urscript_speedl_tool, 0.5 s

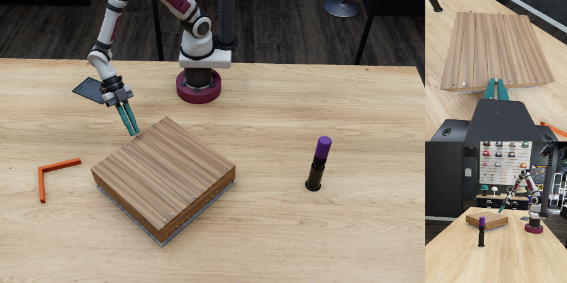R -255 962 917, 37 76 -53, -79 -3 -61, 6. Camera 1080, -1 74 67, 100 1 0

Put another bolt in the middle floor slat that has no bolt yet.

speedl(in_tool([-0.006, 0.000, 0.007, 0.00, 0.00, 0.00]), a=5)
rq_move(255)
